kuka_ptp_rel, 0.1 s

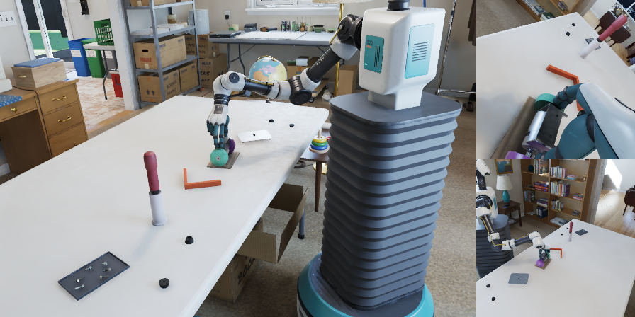R joints 20 36 91 65 -86 -50, 484 -353 91, 0 0 -100, 58 81 0, 82, tips 15 -2 124, 24 95 125, 6 95 125, -10 40 66, -21 39 60. Torso joints 357. Base. Camera 925 1007 682, -31 -85 -43, -93 36 -4

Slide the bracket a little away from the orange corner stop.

GRIP(59.9)
SET_thumb({thumb_x 0.0, thumb_y 3.0, thumb_z 0.0})
SET_index({index_x 0.0, index_y -3.0, index_z 0.0})
SET_middle({middle_x 0.0, middle_y -3.0, middle_z 0.0})
